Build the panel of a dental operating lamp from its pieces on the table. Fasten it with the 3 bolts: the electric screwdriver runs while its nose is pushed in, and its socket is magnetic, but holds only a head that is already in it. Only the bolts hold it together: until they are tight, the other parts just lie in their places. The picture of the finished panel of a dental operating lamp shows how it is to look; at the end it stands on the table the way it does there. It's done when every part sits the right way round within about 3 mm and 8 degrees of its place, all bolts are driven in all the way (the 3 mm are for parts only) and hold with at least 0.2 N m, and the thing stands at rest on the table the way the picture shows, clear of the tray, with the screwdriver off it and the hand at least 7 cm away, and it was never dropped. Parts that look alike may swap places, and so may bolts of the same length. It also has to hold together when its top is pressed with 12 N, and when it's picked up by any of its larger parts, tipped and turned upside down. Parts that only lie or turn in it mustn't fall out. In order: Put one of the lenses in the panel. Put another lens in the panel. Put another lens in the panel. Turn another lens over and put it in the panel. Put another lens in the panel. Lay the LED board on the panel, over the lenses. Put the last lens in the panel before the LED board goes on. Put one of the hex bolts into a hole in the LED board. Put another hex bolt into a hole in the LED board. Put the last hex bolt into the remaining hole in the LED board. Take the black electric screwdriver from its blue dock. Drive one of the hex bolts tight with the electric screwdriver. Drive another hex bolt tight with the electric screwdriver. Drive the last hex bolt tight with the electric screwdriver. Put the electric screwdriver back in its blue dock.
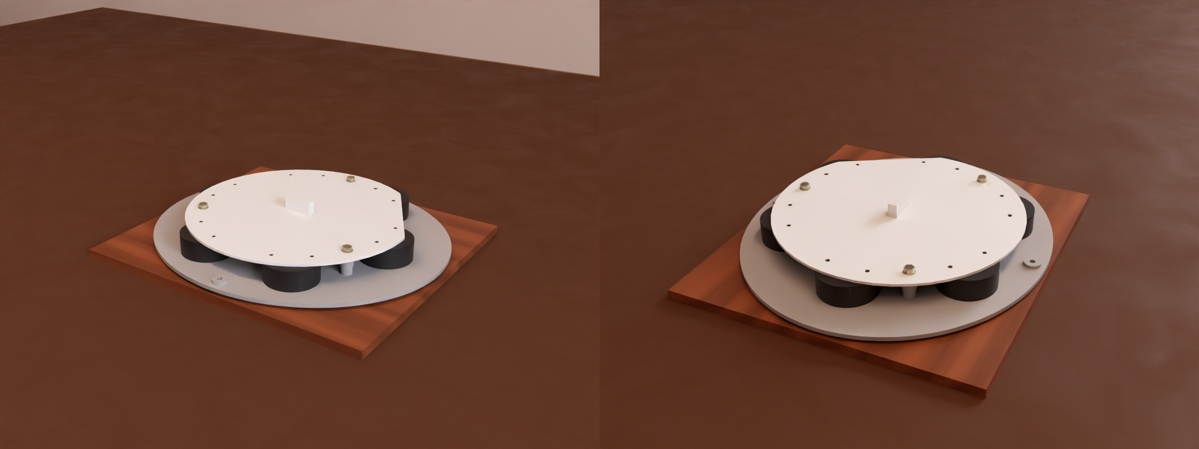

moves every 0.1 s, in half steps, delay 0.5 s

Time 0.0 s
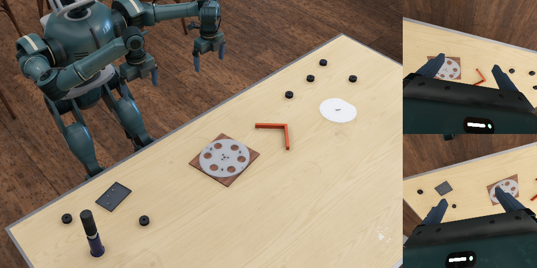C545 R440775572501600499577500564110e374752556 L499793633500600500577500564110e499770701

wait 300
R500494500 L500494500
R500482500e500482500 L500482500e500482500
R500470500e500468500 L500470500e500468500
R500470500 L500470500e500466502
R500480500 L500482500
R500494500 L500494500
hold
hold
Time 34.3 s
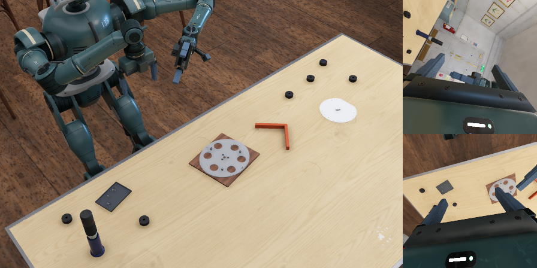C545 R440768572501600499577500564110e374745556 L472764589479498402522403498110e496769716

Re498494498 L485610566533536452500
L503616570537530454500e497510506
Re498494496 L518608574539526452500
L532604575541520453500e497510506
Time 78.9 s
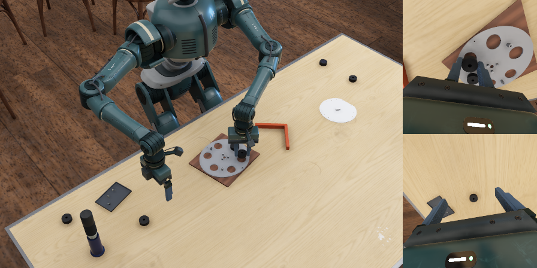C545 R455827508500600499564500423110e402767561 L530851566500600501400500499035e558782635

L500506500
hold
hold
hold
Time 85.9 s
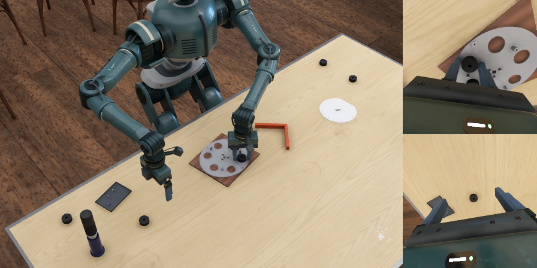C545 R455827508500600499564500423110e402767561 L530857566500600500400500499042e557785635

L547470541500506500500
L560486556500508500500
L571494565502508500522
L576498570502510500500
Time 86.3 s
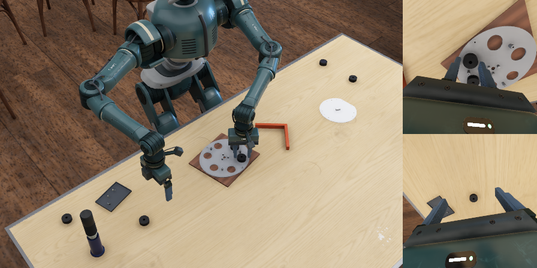C545 R455827508500600499564500423110e402767561 L530852566500600500400500499042e559782635

L578500572500510500500
L578502572500508500500
L576502568502508500500
L578500568502510500500
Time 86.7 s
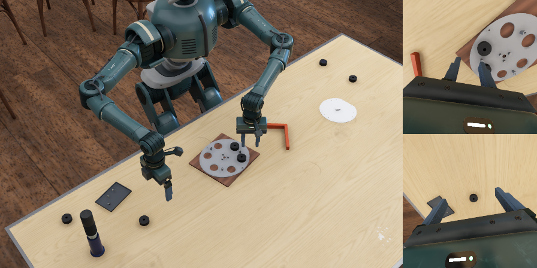C545 R455827508500600499564500423110e402767561 L540845575501600499400501503042e572778643

L578500570502510500500
L578500572502508500500
L576500570500508500500
L576500570500510500500
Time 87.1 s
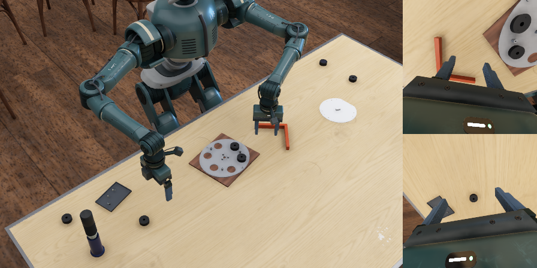C545 R455827508500600499564500423110e402767561 L557845591501600499400501510064e587777659

L576500570502510500500
L580498570502508500500
L578498568500508500500
L578500570500508500500
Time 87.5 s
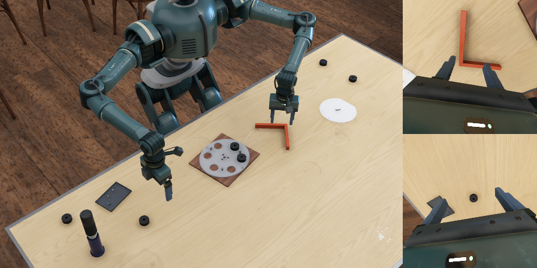C545 R455827508500600499564500423110e402767561 L574845606501600500401501517064e597776677

L576500568502508500500
L576500568502508500500
L574500569500510500500
L576500570500510500500
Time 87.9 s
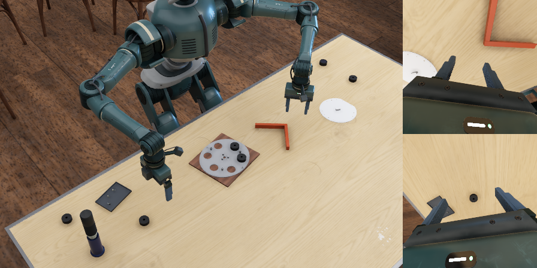C545 R455827508500600499564500423110e402767561 L588845619501600500403501523064e601775695

L576500570500508500500
L576500568500508500500
L578500570500510500500
L576500570502510498500
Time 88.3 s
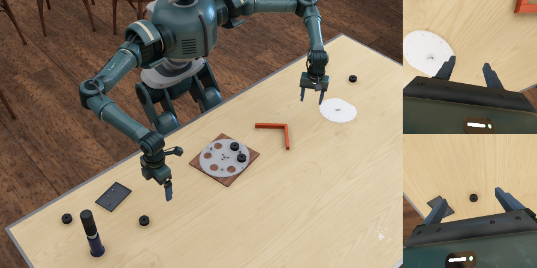C545 R455827508500600499564500423110e402767561 L608845637501600500405500530064e602774710

L576500570502508498500
L578498570500508500500e496492517
L578498568500510500500
L578498568500510498500
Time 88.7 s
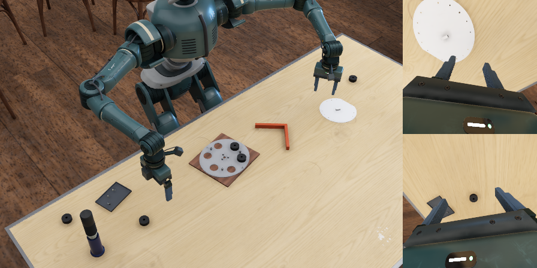C545 R455827508500600499564500423110e402767561 L624844652500600500407500537064e600773722

L571502565500508500500
L569506563500508500500
L558512552502508498500
L540520536
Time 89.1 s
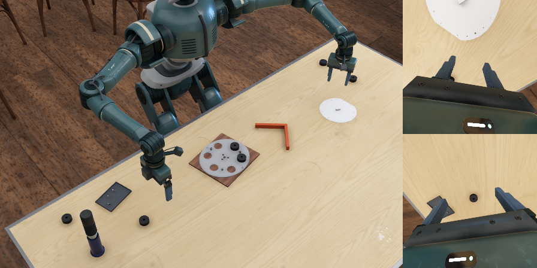C545 R455827508500600499564500423110e402767561 L639845665501600500409500542064e598773727

L522524520500502500500
L511522509500502500500
L502516502
hold
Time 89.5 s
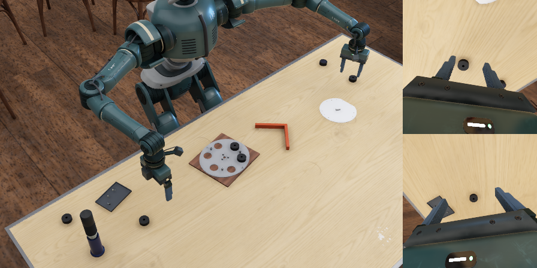C545 R455827508500600499564500423110e402767561 L657845682500600499413500549064e599773726

L500502500
hold
hold
hold
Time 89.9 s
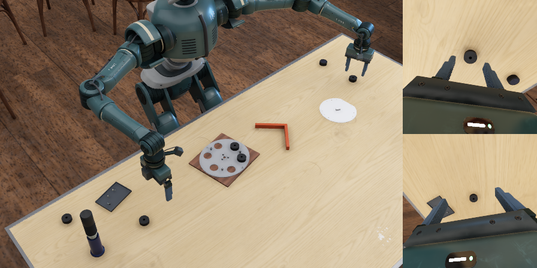C545 R455827508500600499564500423110e402767561 L663849687500600500414500551064e599776722

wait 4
L500504500500500500486
L498512500
L498524500
L498534500
L500532500
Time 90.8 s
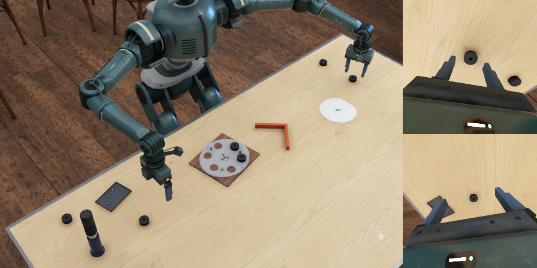C545 R455827508500600499564500423110e402767561 L663850687501600500414501551064e599776722

L500522498
L500512500
hold
hold
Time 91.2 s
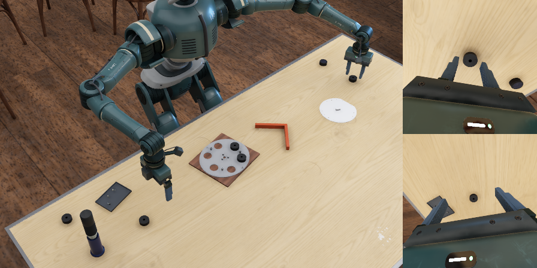C545 R455827508500600499564500423110e402767561 L663854687501600500414501551050e599777722

L500500498500500500460
L500500500500500500460
L500500500500500500460
L500500500500500500461
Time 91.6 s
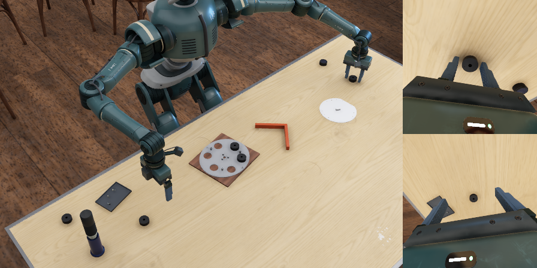C545 R455827508500600499564500423110e402767561 L663858687501600500414501551050e600779720

hold
hold
hold
hold
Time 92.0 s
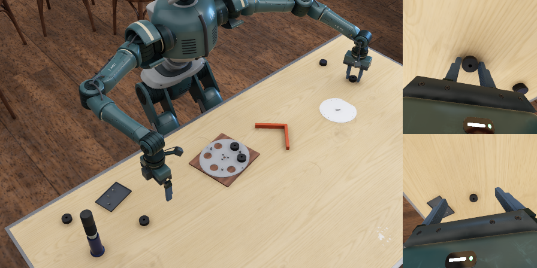C545 R455827508500600499564500423110e402767561 L663858687501600500414501551036e600779720

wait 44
L500496500
L500486502
L500472500
L498456498
L491448493500498500500
L476452484
L457464470500496500500
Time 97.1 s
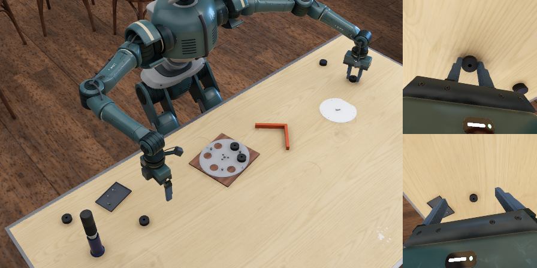C545 R455827508500600499564500423110e402767561 L663858687501600500414501551035e600779720

L437478458500494500500
L422490450500494502500
L416498445500494502500
L413500443500494502500
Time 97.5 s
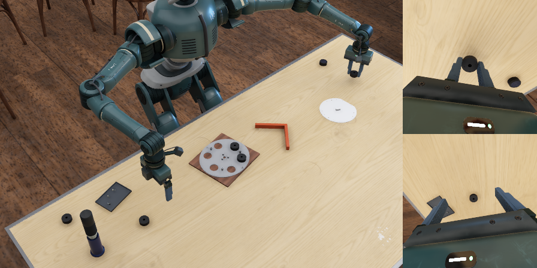C545 R455827508500600499564500423110e402767561 L663851687501600500414501551035e599776723

L411500443498494502500e498492504
L413502443498494500500
L413502441500494500500
R500502500 L413502441500494502500
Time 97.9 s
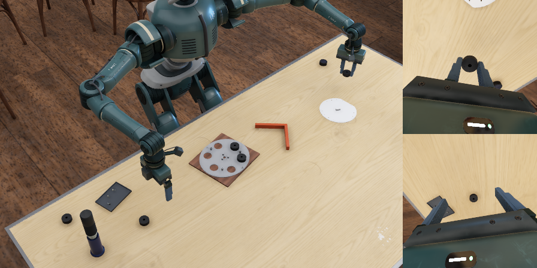C545 R455827508500600499564500423110e402767561 L649844678501600500412501548035e597773730

L413500441500494502500
L413502441500494500500e512498464
L415502443500494500500
L415500443500494500500
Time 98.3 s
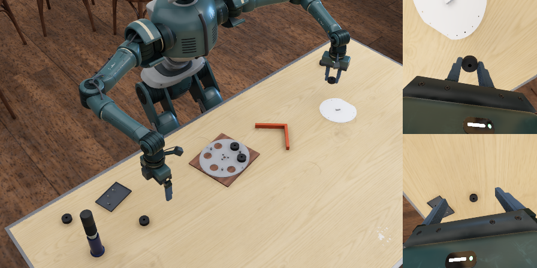C545 R455826508500600499564500423110e402766561 L630844666501600500410501544035e597772731

L414500445500494502500
L411500443498492502500
L413500443498494500500e509502433
Re500502500 L411500443500494500500
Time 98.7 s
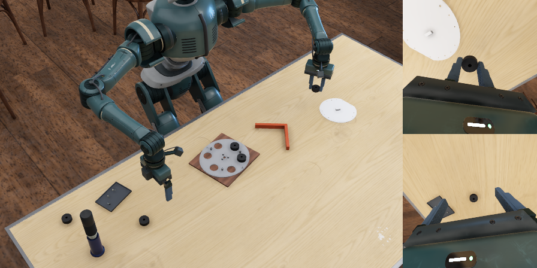C545 R455827508500600499564500423110e402766561 L611845653501600500408501540035e599772725

L413500443500494500500
L413500443500494502500
L413500443500494502500
L413498443500494500500
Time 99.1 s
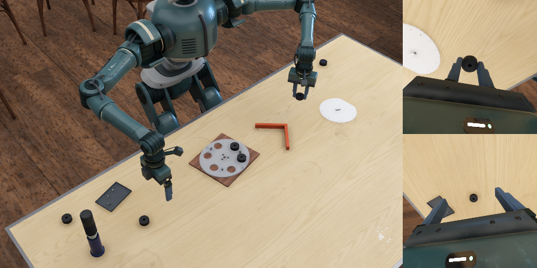C545 R455827508500600499564500423110e402767561 L595844642501600500407501536035e601774714

L414498445500494500500
L413498443498492500500
L413500443498492500500
L415500443500494500500
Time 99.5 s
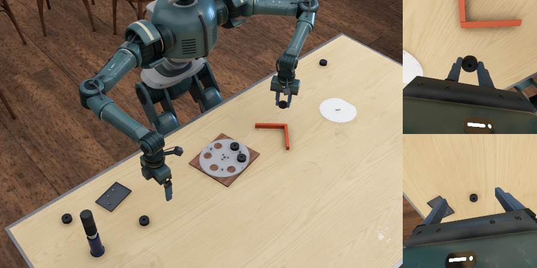C545 R455827508500600499564500423110e402767561 L576845630501600500405501531035e601774696

L415500443500494500500
L413500443498494500500
L413500441498494500500
L413498441498494500500
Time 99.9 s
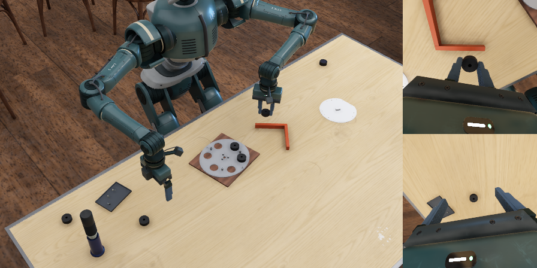C545 R455827508500600499564500423110e402767561 L554844616501600500403501526035e597777677

L413498443500494502500
L418502446500494502500
L429510453498496500500
L444518462498496500500
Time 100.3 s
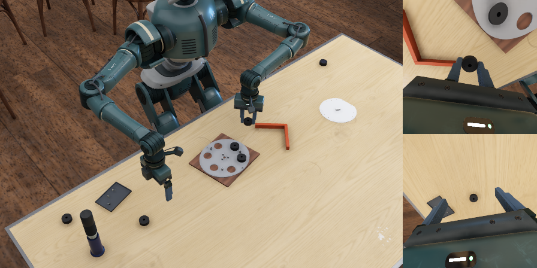C545 R455827508500600499564500423110e402767561 L535844603501600500402501521035e586779658

L461524472
L480524484
L493522495
L500514498
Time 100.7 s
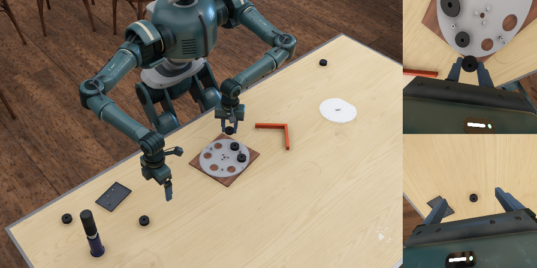C545 R455827508500600499564500423110e402767561 L519844592500600501401500517035e571781642

hold
hold
hold
hold
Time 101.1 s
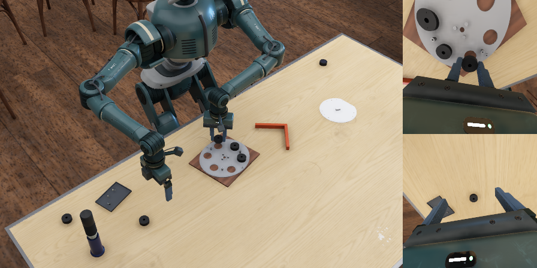C545 R455827508500600499564500423110e402767561 L507849584500600501401500514035e561784637

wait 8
L500506500
L500512502
L500520502
L500522502500500498500
L500518500
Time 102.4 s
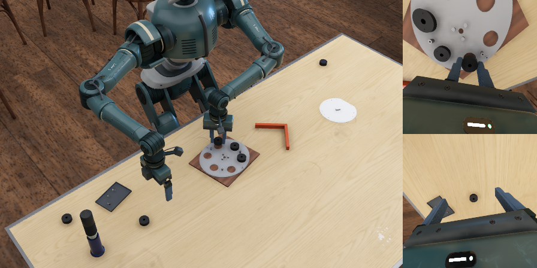C545 R455827508500600499564500423110e402767561 L507851584500600500401500514035e560785637

L500512500
L500508500
L500506500
hold
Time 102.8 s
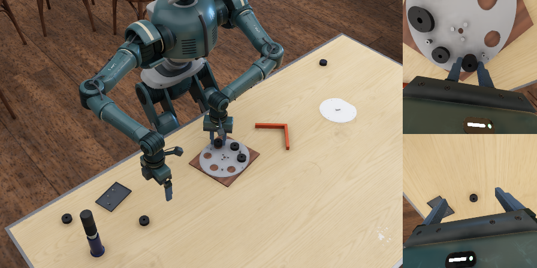C545 R455827508500600499564500423110e402767561 L508854584501600500401500514035e560786637

hold
hold
hold
hold
